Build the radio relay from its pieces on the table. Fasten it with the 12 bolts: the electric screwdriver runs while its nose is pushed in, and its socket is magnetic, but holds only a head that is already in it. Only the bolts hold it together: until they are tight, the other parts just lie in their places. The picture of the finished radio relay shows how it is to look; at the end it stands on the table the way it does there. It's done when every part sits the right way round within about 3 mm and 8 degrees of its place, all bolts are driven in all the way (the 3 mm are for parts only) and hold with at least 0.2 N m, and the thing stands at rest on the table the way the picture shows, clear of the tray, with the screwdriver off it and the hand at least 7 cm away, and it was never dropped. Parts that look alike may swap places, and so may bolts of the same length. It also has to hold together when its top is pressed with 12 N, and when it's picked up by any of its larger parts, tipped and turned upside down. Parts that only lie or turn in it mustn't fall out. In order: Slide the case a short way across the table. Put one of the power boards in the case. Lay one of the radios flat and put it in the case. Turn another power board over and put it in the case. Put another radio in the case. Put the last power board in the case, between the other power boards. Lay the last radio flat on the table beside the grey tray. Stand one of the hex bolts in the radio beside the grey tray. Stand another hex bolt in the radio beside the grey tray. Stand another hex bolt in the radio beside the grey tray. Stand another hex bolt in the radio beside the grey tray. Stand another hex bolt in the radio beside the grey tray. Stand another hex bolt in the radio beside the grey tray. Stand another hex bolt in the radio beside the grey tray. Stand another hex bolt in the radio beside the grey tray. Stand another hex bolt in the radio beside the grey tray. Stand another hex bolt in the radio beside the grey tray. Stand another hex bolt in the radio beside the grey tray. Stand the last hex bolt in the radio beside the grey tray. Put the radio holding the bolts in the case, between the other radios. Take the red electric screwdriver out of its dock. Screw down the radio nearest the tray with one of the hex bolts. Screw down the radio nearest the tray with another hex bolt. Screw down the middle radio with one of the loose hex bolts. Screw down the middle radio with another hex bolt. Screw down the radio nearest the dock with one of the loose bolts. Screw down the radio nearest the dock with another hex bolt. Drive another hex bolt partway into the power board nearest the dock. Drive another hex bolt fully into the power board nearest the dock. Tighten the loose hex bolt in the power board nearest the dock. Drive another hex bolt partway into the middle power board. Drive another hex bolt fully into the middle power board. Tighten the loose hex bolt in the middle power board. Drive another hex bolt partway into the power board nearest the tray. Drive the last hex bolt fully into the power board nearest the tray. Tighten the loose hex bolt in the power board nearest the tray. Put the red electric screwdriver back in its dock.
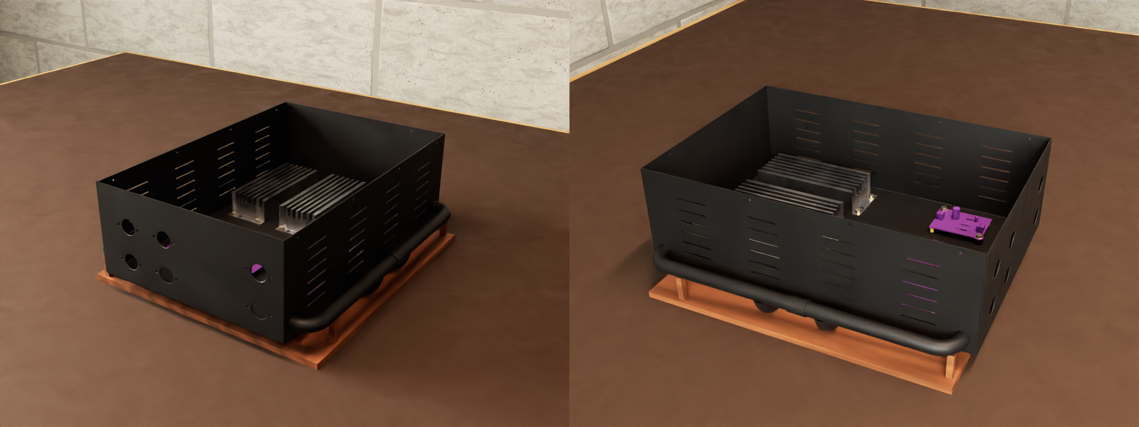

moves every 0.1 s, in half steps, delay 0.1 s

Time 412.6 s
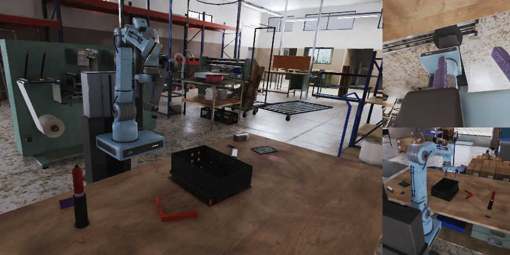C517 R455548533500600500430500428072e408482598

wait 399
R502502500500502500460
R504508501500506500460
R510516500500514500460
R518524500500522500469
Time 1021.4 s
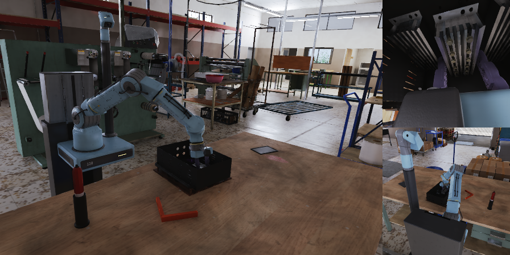C517 R514628504514597481578501563046e439532517

hold
hold
R500498500
hold
R500498500502498500500
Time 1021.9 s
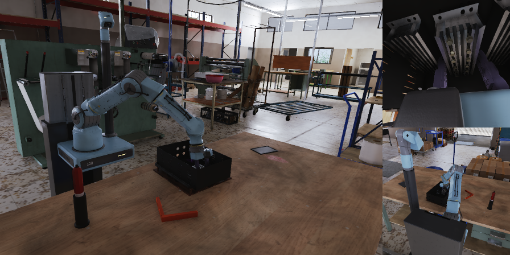C517 R514629504514597482578501563046e440533517

hold
hold
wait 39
R500504502
R500510502
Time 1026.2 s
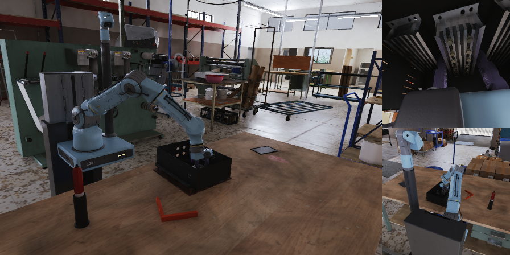C517 R514629504513598482577501563046e440533516

R500512502
R500510500502502500500
R500508500
R500506500500500500500
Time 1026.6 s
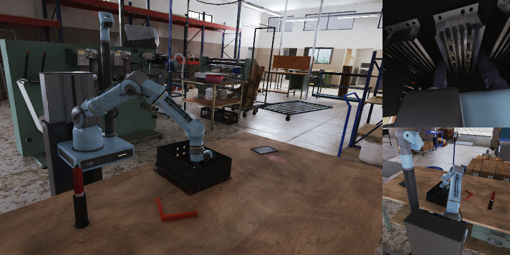C517 R514632505513598483578501563046e440535516

hold
hold
hold
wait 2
R500498500500500500515
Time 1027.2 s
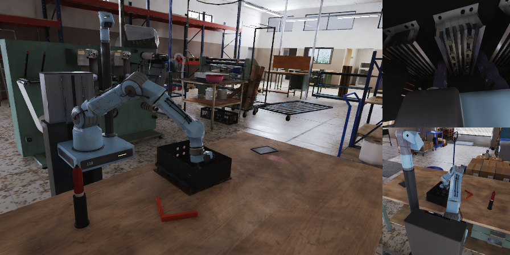C517 R514633505513598483578501563046e441535516

R500500500500500500506
hold
hold
hold
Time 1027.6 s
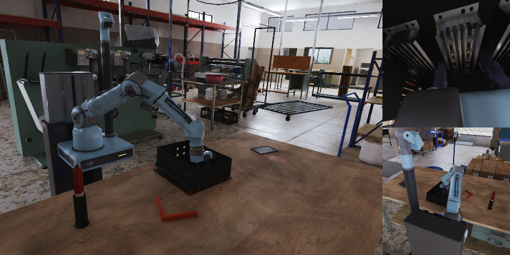C517 R514633505513598483578501563052e441535516

R498496500
R496488501
R495476503
R495462505
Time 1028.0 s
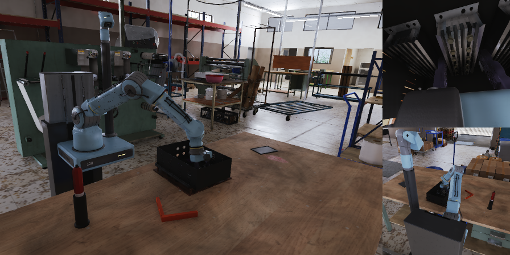C517 R513632505513598483578501563052e440534516

R495462505
R495470505
R497484504
R500494502
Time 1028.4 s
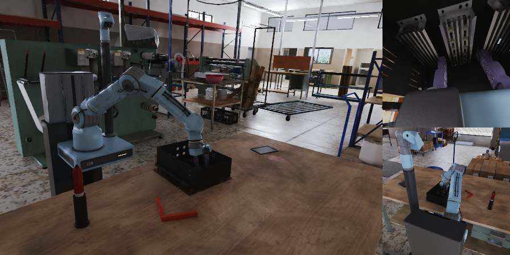C517 R512625506513598483578501563052e437529517

hold
hold
hold
Re502496509
hold
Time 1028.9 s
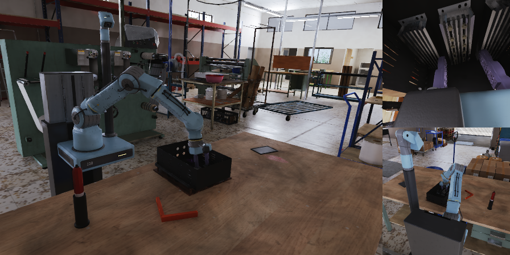C517 R512624506513598483578501563052e437529518

hold
hold
hold
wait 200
R500496500
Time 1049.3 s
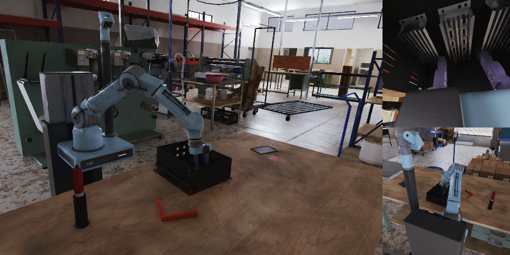C517 R512624506513598483578501563052e438528519

R500486500
R498470500
R495446495500504500500
R486436487500512500500
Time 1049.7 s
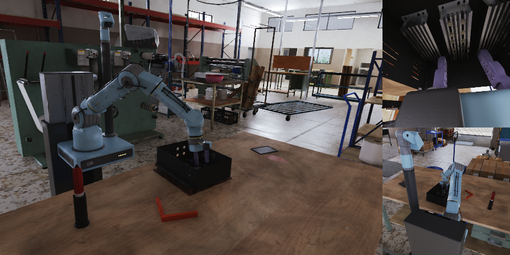C517 R512619506513598483578501563052e436527519

R472450476500524500500
R462472468500534502500
R456482465500538502500
R456484465500536500496
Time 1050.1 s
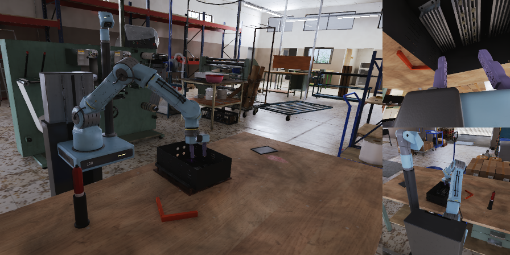C517 R505609500509598480589501546052e431520520

R454486464500536500500
R456486465500538500500
R456488467500536500500
R454488464500536500500
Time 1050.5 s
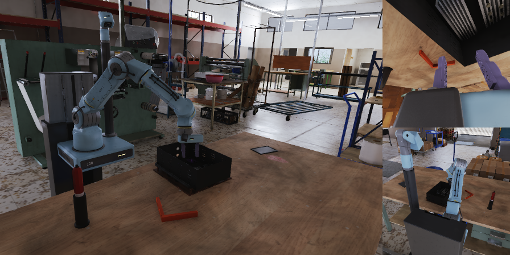C517 R496606493504598479598501520048e426515520

R454488466500536500500
R456486467500536500500
R456486465500536500500
R456486465500536500500
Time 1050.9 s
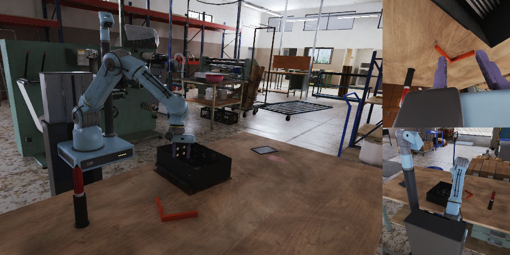C517 R485603485498598479600500492048e421511519

R456486467500538500500
R454486466502538500500
R455486462500536502500
R456486465500536502500
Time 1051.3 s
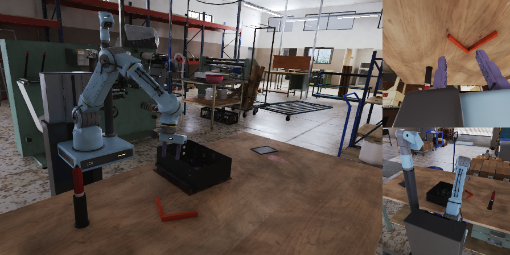C517 R475601477492598481593501465048e417509518

R456486467500536500500
R456488467500536500500
R455486469500538500500
R458486467500536500500
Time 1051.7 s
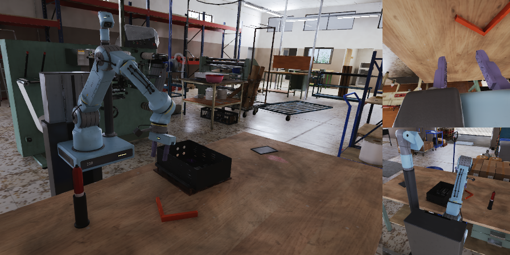C517 R466598470487598483580501440048e413507517

R454486464500536500500
R456486467500536500500
R456486467500536500500
R456486467500536500500
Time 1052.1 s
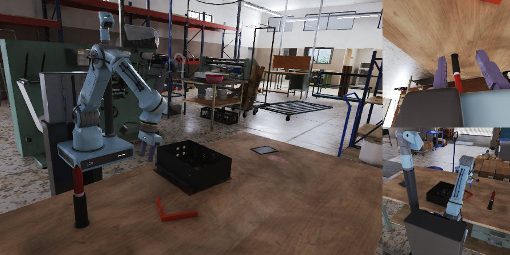C517 R456594463483598487560500420048e410506515

R458486465500536500500
R458486465500536500500
R458488465500536500500
R458488465500536500500
